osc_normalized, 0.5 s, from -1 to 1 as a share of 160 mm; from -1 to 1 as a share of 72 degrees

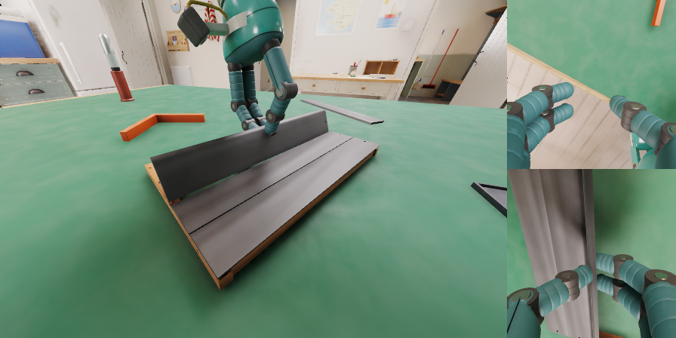R 417 -23 55, -24 -21 -95, 72 61 -32, 0, tips 0 -6 142, 12 9 144, -12 8 145. L 400 400 258, 0 0 -100, 3 -100 0, 34, tips 0 26 145, 12 -25 147, -12 -25 147. Base. Camera 181 -1 136, 84 -1 -54, -1 -100 0

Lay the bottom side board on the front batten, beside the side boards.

[0.000, 0.000, 0.000, 0.000, 0.000, 0.000, 1.00, 0.000, 0.015, -0.001, 0.000, -0.026, -0.003, 0.000, -0.019, -0.006, 0.000, 0.000, 0.000, 0.000, 0.000, 0.000, 0.46, 0.000, 0.000, 0.000, 0.000, 0.000, 0.000, 0.000, 0.000, 0.000, 0.000, 0.000, 0.000]
